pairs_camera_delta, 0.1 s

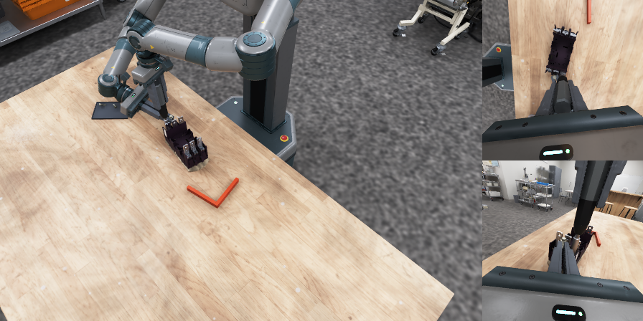R -266 -154 1325, 87 48 1, -40 74 -54, 5. L -274 -199 1217, 1 60 80, -51 69 -51, 29. Base. Camera 1083, 0 -59 -81

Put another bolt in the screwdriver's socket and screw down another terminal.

R: position x=+0 y=+1 z=+2 rotation rx=+0.2 ry=-0.1 rz=+0.2 grip=-5 | L: position x=-1 y=-5 z=-5 rotation rx=+0.8 ry=-0.2 rz=+0.2 grip=-29 | base forward=+0 left=+0 turn_left=+0.0
